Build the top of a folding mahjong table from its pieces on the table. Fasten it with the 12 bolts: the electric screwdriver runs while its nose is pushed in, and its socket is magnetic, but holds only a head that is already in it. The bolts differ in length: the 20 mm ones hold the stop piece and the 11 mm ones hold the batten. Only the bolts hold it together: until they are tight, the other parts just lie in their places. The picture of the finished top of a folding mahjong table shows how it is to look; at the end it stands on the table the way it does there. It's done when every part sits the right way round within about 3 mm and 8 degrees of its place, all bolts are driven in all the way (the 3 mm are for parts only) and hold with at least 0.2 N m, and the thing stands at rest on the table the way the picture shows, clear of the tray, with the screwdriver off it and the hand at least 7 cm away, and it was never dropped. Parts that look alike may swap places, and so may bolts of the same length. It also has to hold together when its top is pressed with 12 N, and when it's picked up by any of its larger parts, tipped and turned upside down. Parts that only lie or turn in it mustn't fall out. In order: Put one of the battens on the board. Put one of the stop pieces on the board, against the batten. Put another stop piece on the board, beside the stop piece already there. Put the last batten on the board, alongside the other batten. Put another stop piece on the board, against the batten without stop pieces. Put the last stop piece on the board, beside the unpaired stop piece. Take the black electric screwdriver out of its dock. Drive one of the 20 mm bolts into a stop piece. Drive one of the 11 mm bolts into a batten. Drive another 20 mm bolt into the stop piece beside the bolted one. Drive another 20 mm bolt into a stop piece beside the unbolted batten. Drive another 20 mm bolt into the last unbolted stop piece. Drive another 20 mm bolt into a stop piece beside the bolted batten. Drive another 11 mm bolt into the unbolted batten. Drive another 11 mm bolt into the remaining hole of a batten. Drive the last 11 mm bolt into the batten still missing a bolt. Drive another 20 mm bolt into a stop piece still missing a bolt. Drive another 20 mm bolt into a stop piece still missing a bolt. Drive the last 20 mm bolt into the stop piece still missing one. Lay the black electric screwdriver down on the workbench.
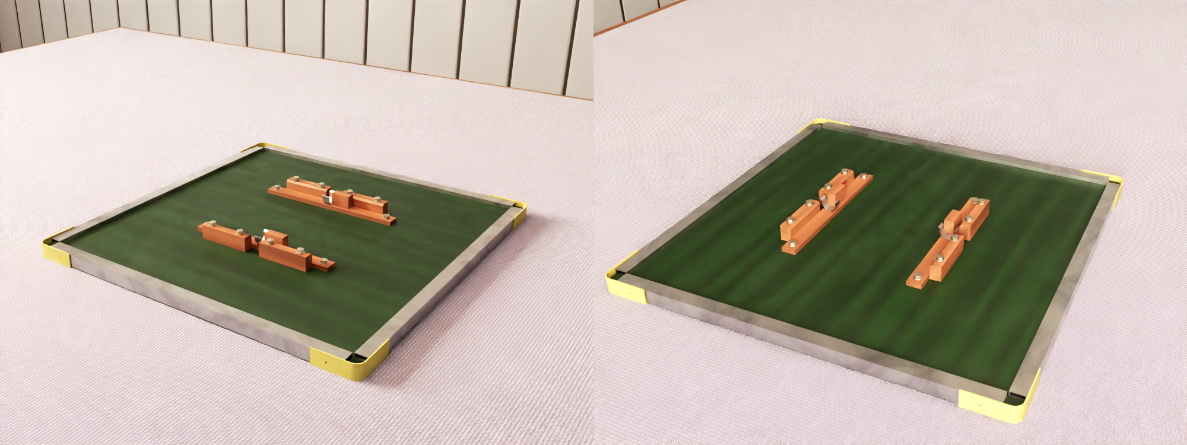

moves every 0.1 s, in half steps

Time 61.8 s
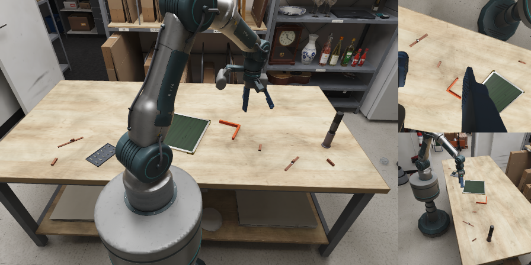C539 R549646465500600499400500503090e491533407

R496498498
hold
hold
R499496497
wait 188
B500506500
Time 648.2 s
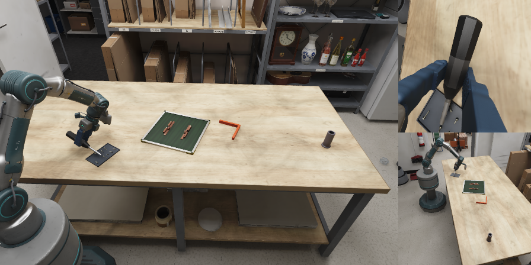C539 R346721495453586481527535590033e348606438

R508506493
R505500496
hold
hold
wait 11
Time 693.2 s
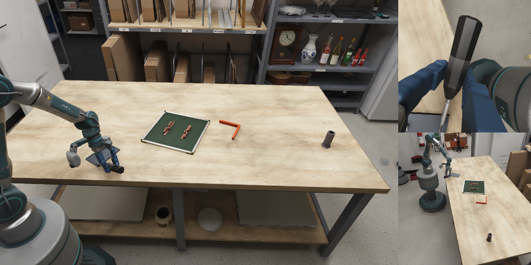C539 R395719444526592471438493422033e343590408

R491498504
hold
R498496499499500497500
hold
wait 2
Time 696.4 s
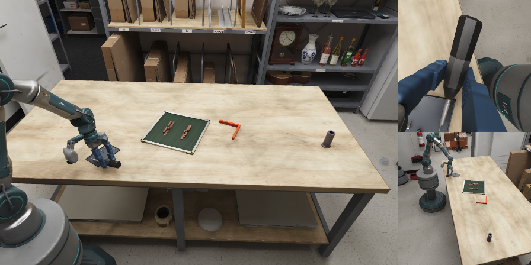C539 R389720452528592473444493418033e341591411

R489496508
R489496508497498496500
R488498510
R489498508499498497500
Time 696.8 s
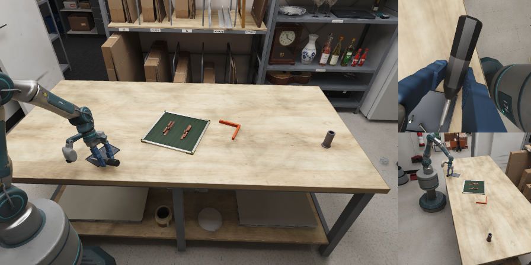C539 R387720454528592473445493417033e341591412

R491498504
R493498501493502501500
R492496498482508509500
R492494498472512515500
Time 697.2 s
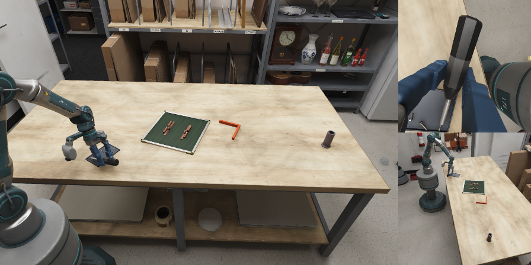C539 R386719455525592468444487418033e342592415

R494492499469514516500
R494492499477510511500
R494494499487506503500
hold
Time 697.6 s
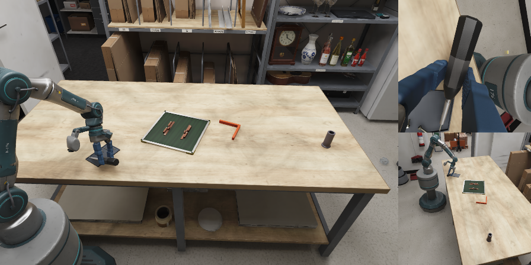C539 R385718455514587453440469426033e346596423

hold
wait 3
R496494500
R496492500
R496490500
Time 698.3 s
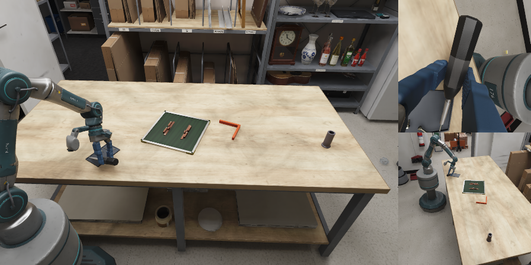C539 R385718455514587452439469427033e346596423

R497490501
R500490500
R504490497
R508486488
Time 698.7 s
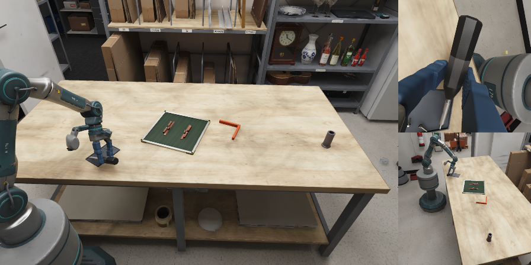C539 R385717455514587452440469426033e346596423

R514480482500500500500
R515478476
R514480478
R507486486
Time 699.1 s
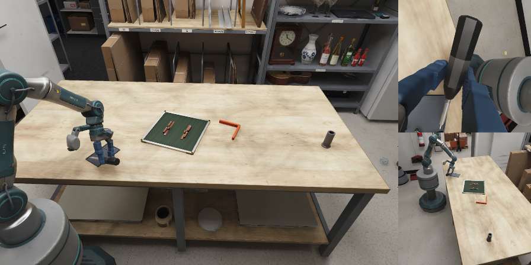C539 R389714451514587452440469426033e346594419

R501492494
hold
hold
hold
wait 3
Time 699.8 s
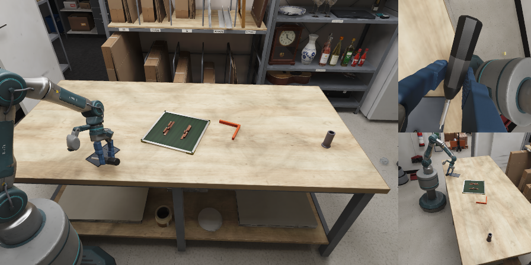C539 R389713450514587452440469427033e346594418

hold
hold
hold
hold
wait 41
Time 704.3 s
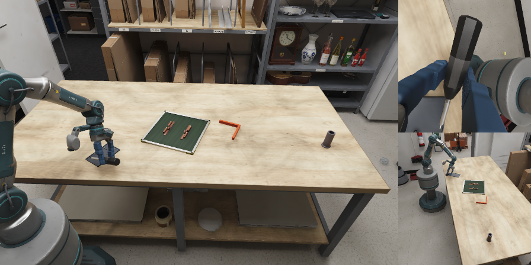C539 R389713450514587452440469427033e346594418

R502486501
R506472505501498498500
R519460521497494492500
R532454539493488483500
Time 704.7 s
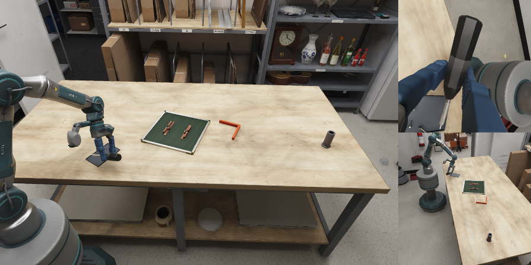C539 R392708453518585451441470425033e345594417

R542454553490484475500
R550454561490480470500
R557456569490480470500
R561456578490480470500
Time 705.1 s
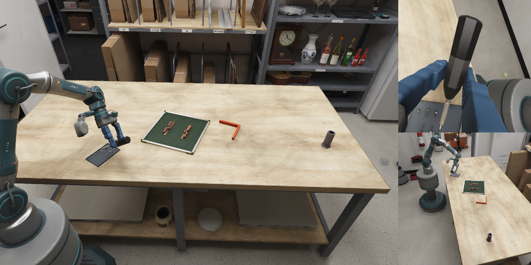C539 R403699467541576449446475420033e345597425

R566460581490480470500
R570464583492482471500
R571468581494482472500
R569470580494484472500
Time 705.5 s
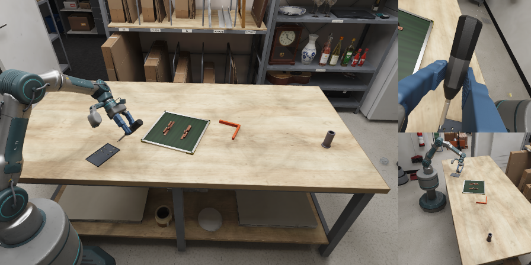C539 R418692485561563451452480415033e347605437

R567470579495484470500
R569470580496484473500
R570470578496484473500
R570472578497484471500
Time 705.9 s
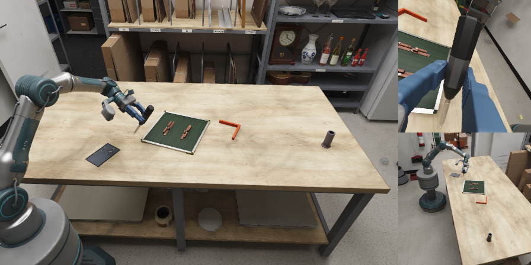C539 R433687502576548456458485411033e351615447

R569474580496484469500
R568474582496482469500
R565476583497482467500
R559476582498482465500
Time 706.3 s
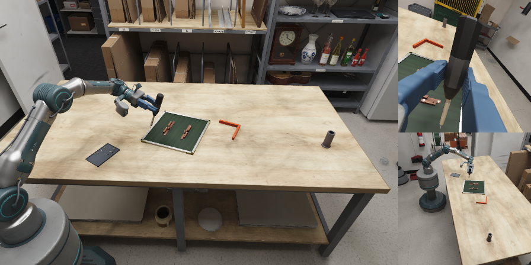C539 R447682519589529464465491407033e356629458

R548480574499482463500
R537482564499482463500
R525488551499484468500
R519494541498488472500
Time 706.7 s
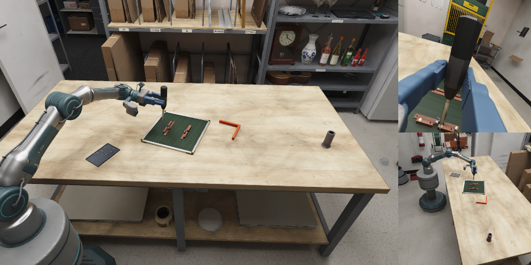C539 R454680532596506474474497403033e359643465

R519502532500490478500
R519510523501494485500
R513512514
R503514504
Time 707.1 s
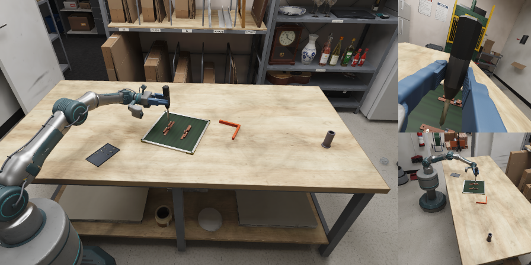C539 R458683537597498477477500403033e361652468

R498506499
R497500496
hold
hold
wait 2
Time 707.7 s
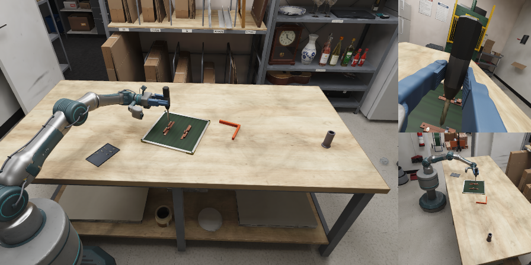C539 R458684537597498477477499403033e361653468

hold
hold
hold
hold
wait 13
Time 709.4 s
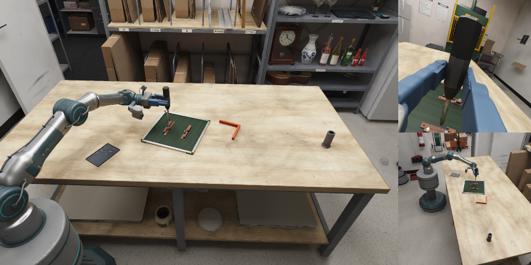C539 R458684537597498477477499403033e361653468

hold
hold
hold
hold
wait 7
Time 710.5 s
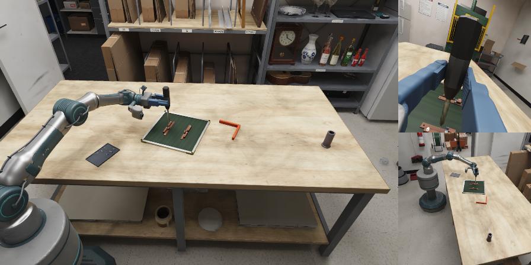C539 R458684537597498477477499403033e361653468

hold
hold
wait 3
R497496496
R497500496
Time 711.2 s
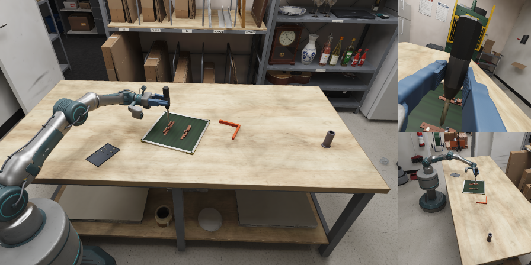C539 R458684537597498477477499403033e361653468

R497504496
R497506496
R497506496
R497506496
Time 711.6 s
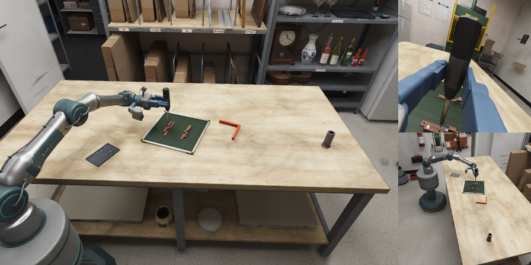C539 R458686537597498477477500403033e361654469

R497506496
R495506497
R495504497
hold
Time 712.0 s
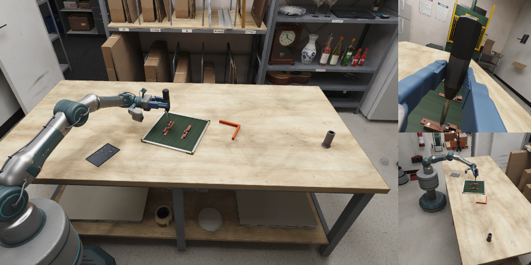C539 R457688537597497477477500403033e361655469

R499502497
hold
hold
hold
R499498497
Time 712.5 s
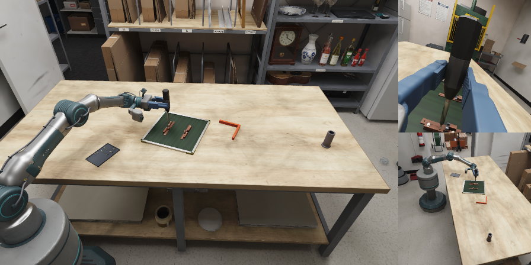C539 R458688537597497477477500403033e361655469

R499492497
R499486497
R497484496
hold
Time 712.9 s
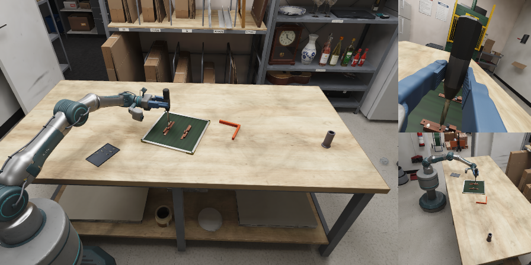C539 R458687537597498477477499403033e361654469

hold
hold
hold
hold
hold
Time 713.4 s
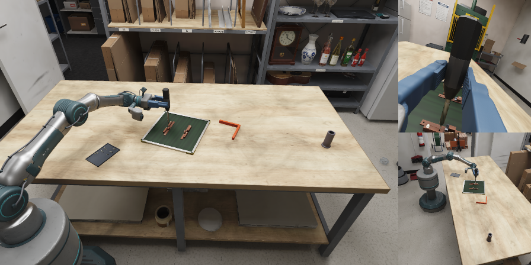C539 R458686537597498477477499403033e361654469

R498496499
R498500499
R496504498
R497504496
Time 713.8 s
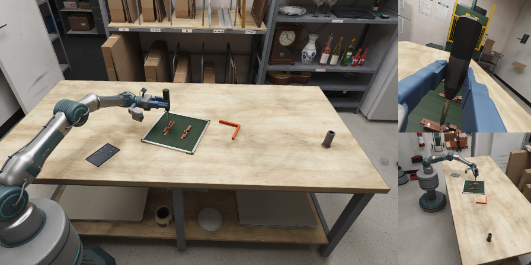C539 R458687537597498477477499403033e361654469

R497502496
R499500497
hold
hold
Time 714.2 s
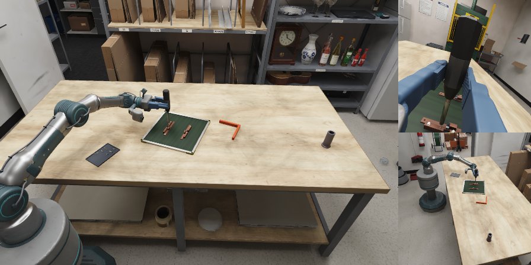C539 R458689537597498477477499403033e361655469

hold
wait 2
R497498496
R497500496
R497502496
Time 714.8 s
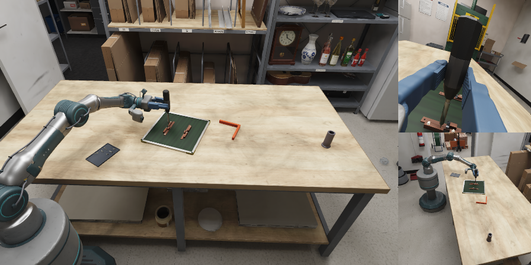C539 R458689537597498477477499403033e361655469

R499502497
R499502497
R499500497
R497500496
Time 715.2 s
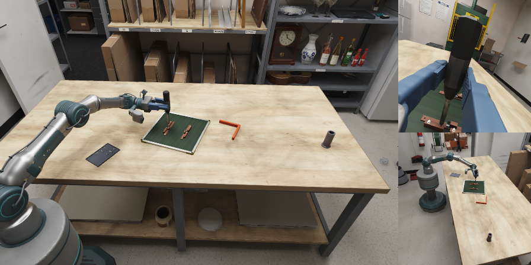C539 R458690537597498477477499403033e361656469

R498500495
R497500496
R497500496
R497502496
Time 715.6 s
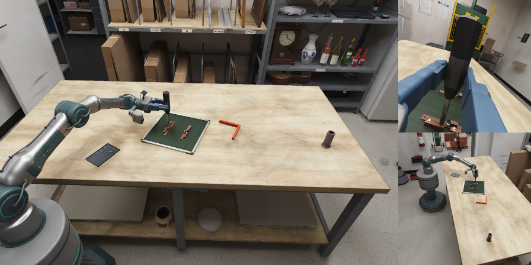C539 R458691537597498477477500403033e361656469

R497502496
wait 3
R499502497
hold
hold
R500502496
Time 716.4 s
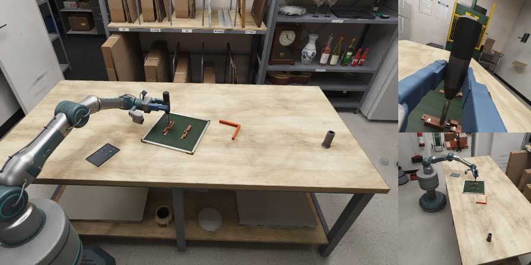C539 R458691537597498477477500403033e361656469

R500504496
hold
hold
hold
